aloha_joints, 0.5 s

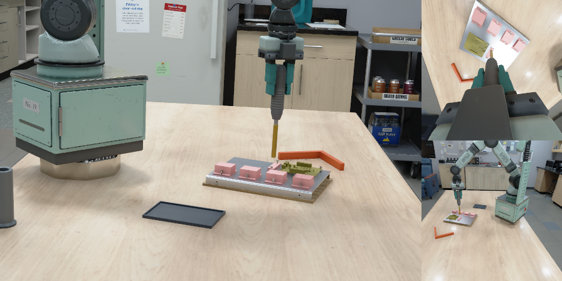R joints -49 35 -4 101 5 44 65, 339 328 227, -1 1 -100, -38 -92 0, 31. Camera 1439 -890 502, -71 66 -24, 67 74 4
[-0.861, 0.617, -0.077, 1.759, 0.088, 0.771, 1.131, 0.33]

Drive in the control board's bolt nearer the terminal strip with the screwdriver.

[-0.835, 0.649, -0.089, 1.673, 0.076, 0.820, 1.109, 0.00]
